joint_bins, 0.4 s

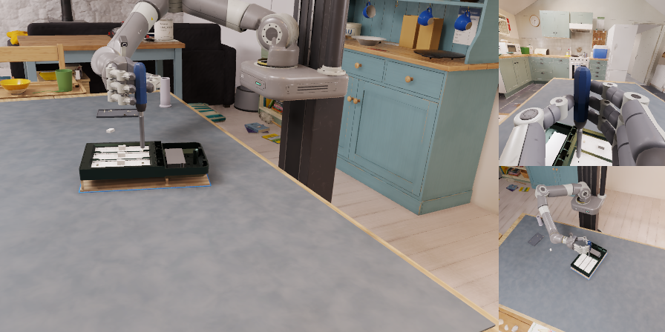R joints 46 72 62 102 20 62 -54, 578 261 229, -9 100 -4, 100 9 0, 21, tips 0 -24 175, 30 20 178, 0 20 178, -30 20 178. Torso joints 704. Base. Camera 809 1403 490, -40 -84 -37, -91 41 5

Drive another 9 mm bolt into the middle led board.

128 129 127 127 128 128 128 10 128 128 128 128 128 128 128 128 128 128 128 128 128 128 128 128
